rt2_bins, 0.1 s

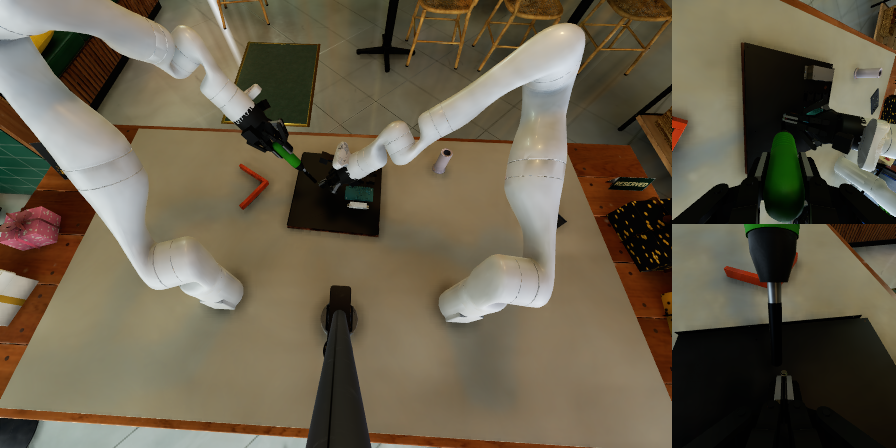R 429 67 53, 12 63 -77, 98 -17 0, 2. L 444 192 193, -10 -57 -82, 1 -82 57, 31. Camera -98 3 805, 45 2 -89, 5 -100 0

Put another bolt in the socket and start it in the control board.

0 127 129 129 128 128 128 255 128 128 128 128 128 128 190
